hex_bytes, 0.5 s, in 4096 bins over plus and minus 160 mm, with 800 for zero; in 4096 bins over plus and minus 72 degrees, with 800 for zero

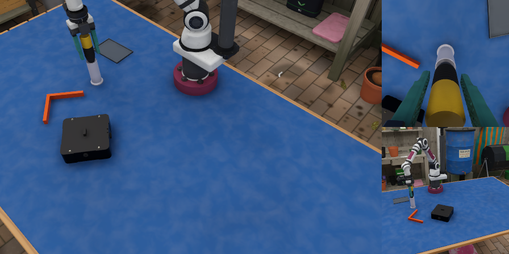R -366 821 1037, 5 100 -6, 83 0 56, 50. Camera 961, 0 77 64, 100 0 0

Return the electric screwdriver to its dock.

7E080969E80080080060A
